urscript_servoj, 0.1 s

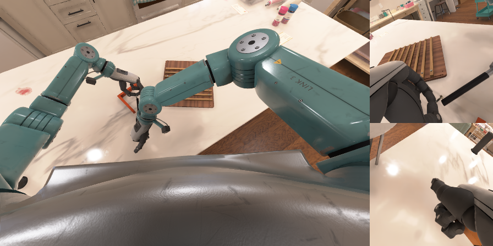R joints 87 -9 -115 86 96 -41 -19, 282 140 22, -6 -18 -98, -36 92 -15, 0, tips 55 100 78, 22 40 59, 5 36 62. L joints 52 32 -40 69 89 -86 -52, 491 199 53, -32 -8 -94, -24 97 0, 0, tips 17 -39 106, 20 -51 107, 7 -45 63. Torso joints 279. Base. Head -4 68. Camera 136 -4 549, 37 -3 -93, -7 -100 0
servoj([1.5098, -0.1512, -2.0090, 1.4972, 1.6718, -0.7094, -0.3357]) # right
rq_move(255) # right
set_thumb([0.055, 0.100, 0.078]) # right
set_index([0.022, 0.040, 0.059]) # right
set_middle([0.005, 0.036, 0.062]) # right
servoj([0.9055, 0.5650, -0.6930, 1.2024, 1.5458, -1.5083, -0.9076]) # left
rq_move(255) # left
set_thumb([0.017, -0.039, 0.106]) # left
set_index([0.020, -0.051, 0.107]) # left
set_middle([0.007, -0.045, 0.063]) # left
set_torso([0.279])
set_base([0.000, 0.000, 0.0000])
set_head([-0.0678, 1.1861])

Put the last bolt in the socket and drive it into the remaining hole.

servoj([1.5130, -0.1507, -2.0101, 1.5024, 1.6648, -0.7058, -0.3288]) # right
set_thumb([0.054, 0.100, 0.078]) # right
set_index([0.022, 0.043, 0.057]) # right
set_middle([0.005, 0.040, 0.056]) # right
set_thumb([0.018, -0.044, 0.104]) # left
set_index([0.020, -0.047, 0.105]) # left
set_base([0.000, 0.000, -0.0001])
